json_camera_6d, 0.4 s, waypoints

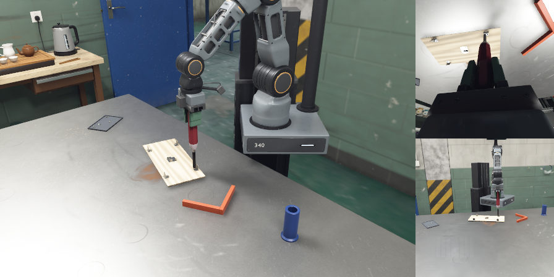R -51 -61 1219, 2 89 46, 47 40 -79, 28. Base. Camera 1477, -2 -88 -47
{"arm": {"position": [-0.051, -0.061, 1.219], "rotation": [0.881, -0.238, 0.409, 0.473, 0.400, -0.785], "gripper": 0.028}, "base": [0.000, 0.000, 0.000]}

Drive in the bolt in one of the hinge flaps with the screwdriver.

{"arm": {"position": [-0.049, -0.060, 1.218], "rotation": [0.879, -0.238, 0.414, 0.477, 0.407, -0.779], "gripper": 0.000}, "base": [0.000, 0.000, 0.001]}
